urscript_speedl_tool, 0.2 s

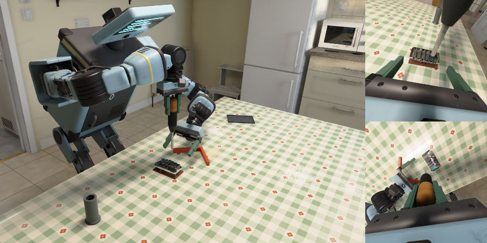R -27 424 1032, 0 100 0, -81 0 -59, 34. L -3 599 1048, -47 48 -74, -84 1 54, 110. Base. Camera 1429, 1 41 91, 100 -3 0

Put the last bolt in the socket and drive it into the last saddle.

speedl(in_tool([-0.001, 0.044, 0.013, 0.01, 0.01, -0.68]), a=5) # right
rq_move(255) # right
speedl(in_tool([0.019, -0.003, 0.068, -0.01, -0.02, -0.01]), a=5) # left
rq_move(0) # left
set_base([0.000, 0.000, 0.00])
